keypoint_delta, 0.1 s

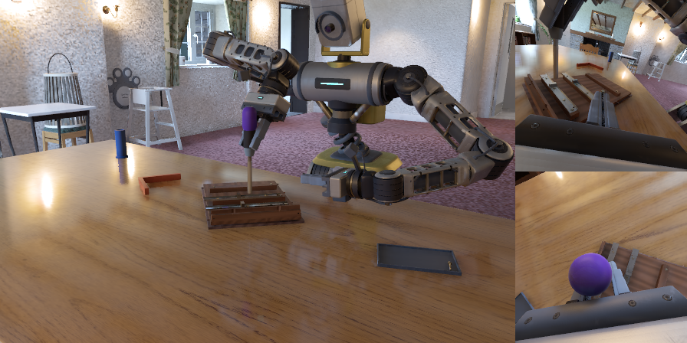R -19 203 1018, -39 85 -35, -66 0 75, 29. L 122 302 1056, -79 9 60, 60 0 80, 2. Base. Camera 1151, 0 26 97, 100 0 0

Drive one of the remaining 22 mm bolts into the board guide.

R521484506481500522519500478 L500500500497500496503500504
